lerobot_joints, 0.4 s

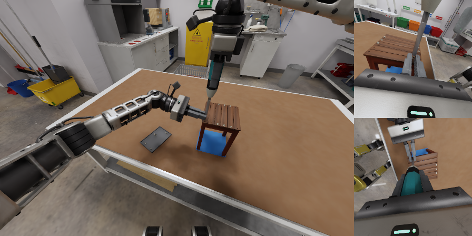R joints 113 28 -92 86 -70 101 -15, 461 -114 362, 0 0 -100, 96 -27 0, 34. L joints 60 15 -69 64 -41 63 -87, 465 -105 211, -29 -94 -17, -95 30 0, 8. Torso joints 413. Base. Head 0 44. Camera 122 0 529, 72 0 -70, 0 -100 0
{"right_j1.pos": 113.0, "right_j2.pos": 28.3, "right_j3.pos": -91.8, "right_j4.pos": 85.8, "right_j5.pos": -70.4, "right_j6.pos": 100.6, "right_j7.pos": -15.1, "right_grip.pos": 31, "left_j1.pos": 60.3, "left_j2.pos": 14.5, "left_j3.pos": -68.7, "left_j4.pos": 63.5, "left_j5.pos": -41.1, "left_j6.pos": 63.2, "left_j7.pos": -87.3, "left_grip.pos": 8, "t1.pos": 412.6, "forward.pos": 0.0, "left.pos": 0.0, "turn_left.pos": 0.0, "pan.pos": -0.1, "tilt.pos": 44.1}

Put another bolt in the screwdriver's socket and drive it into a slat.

{"right_j1.pos": 113.5, "right_j2.pos": 28.1, "right_j3.pos": -91.5, "right_j4.pos": 85.3, "right_j5.pos": -70.0, "right_j6.pos": 101.2, "right_j7.pos": -15.2, "right_grip.pos": 1, "left_j1.pos": 60.3, "left_j2.pos": 14.6, "left_j3.pos": -69.0, "left_j4.pos": 63.5, "left_j5.pos": -41.4, "left_j6.pos": 63.1, "left_j7.pos": -87.1, "left_grip.pos": 5, "t1.pos": 412.6, "forward.pos": 0.0, "left.pos": 0.0, "turn_left.pos": 0.0, "pan.pos": -0.1, "tilt.pos": 44.1}
